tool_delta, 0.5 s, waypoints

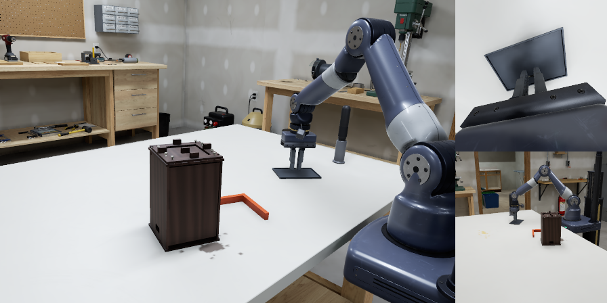R 261 411 1235, 0 100 0, -99 0 -15, 14. Base. Camera 436, 2 29 96, 100 -6 0

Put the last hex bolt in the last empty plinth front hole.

R501500510500500501486 B499501500
